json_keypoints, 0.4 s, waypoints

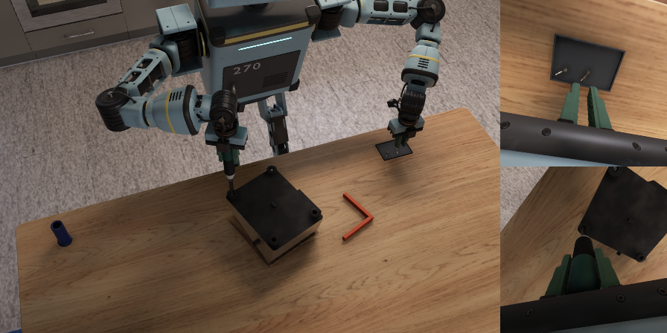R 425 -210 1076, 0 1 -100, 51 86 1, 33. L 355 435 820, 0 0 -100, 1 100 0, 14. Base. Camera 1402 -428 2300, -59 17 -79, 31 95 -2
{"right": {"points": [424.4, -211.0, 1196.4, 411.6, -233.0, 1076.2, 438.2, -187.7, 1076.6]}, "left": {"points": [355.0, 434.7, 939.9, 355.1, 451.6, 820.0, 354.8, 418.1, 819.9]}, "base": [0.0, 0.0, 0.000]}

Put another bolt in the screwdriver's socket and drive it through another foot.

{"right": {"points": [424.7, -211.3, 1193.5, 420.0, -219.1, 1073.4, 430.1, -201.8, 1073.6]}, "left": {"points": [355.0, 434.7, 940.0, 355.0, 451.6, 820.0, 354.7, 418.1, 820.0]}}
